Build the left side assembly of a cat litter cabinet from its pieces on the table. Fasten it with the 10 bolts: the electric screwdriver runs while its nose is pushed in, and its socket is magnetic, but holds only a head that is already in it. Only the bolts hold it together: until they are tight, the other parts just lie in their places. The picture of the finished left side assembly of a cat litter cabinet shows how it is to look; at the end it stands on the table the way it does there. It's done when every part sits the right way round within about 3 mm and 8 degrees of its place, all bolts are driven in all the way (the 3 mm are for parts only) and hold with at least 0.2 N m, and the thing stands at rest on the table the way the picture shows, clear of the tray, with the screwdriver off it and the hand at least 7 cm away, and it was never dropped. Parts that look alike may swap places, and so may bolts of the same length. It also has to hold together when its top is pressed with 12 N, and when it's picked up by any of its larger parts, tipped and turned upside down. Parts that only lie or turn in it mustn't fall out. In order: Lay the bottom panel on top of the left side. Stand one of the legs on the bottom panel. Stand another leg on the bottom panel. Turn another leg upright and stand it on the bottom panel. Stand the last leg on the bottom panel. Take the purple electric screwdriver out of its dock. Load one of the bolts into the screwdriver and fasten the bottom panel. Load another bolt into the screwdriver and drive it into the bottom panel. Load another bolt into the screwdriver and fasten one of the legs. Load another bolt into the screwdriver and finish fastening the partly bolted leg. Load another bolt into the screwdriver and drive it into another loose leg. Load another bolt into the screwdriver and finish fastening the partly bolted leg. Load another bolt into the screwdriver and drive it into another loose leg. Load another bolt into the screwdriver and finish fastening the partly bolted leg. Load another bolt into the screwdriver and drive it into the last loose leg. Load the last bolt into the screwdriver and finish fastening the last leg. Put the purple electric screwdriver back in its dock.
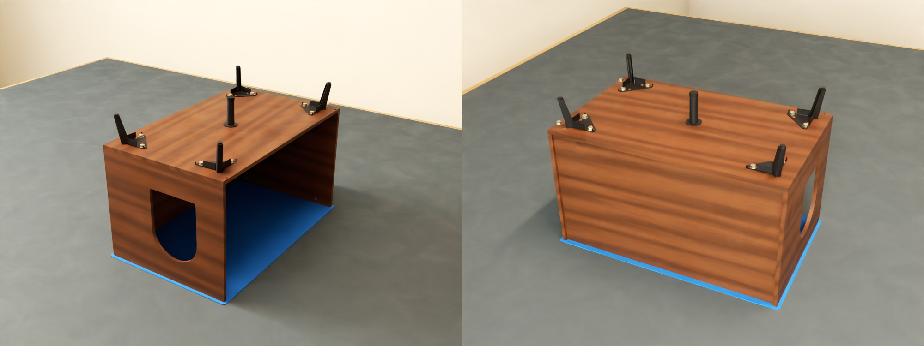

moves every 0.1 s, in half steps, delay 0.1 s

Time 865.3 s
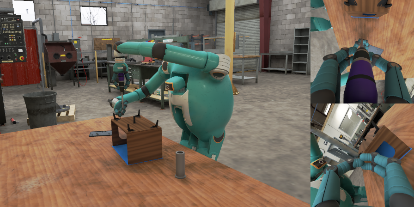C512 R447594668537500407444580478000t500496628i512503629m488504630e477583774 L445559668499600502406500466021t500519644i512480646m488482646e504507621

Rt500503498i500498499 L499498503500554500500
L498498501500554500500
L500498500500554500500
L500498500502556499500
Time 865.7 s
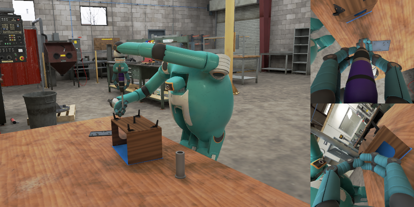C512 R447594668537500407444580478000t500496628i512503629m488504630e478583774 L445559669500600502400500506021t500519644i512480646m488482646e504508622

L500498500502556499500
L503498501500554500500
L503498501501546502500
L500498500501524502500
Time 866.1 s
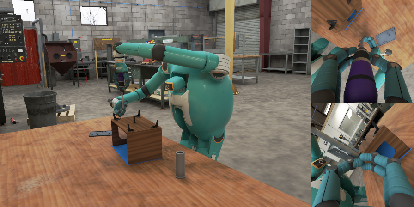C512 R447594668537500407444580478000t500496628i512503629m488504630e478583774 L445559669502600502411501545021t500519644i512480646m488482646e504509623

L500498500500506500500
L500496500
L500494500500500500500
L500494500
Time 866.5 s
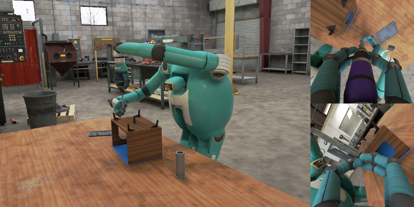C512 R447594668537500407444580478000t500496628i512503629m488504630e478583774 L445559669502600502416500555021t500519644i512480646m488482646e504509623

L500494500
hold
hold
hold
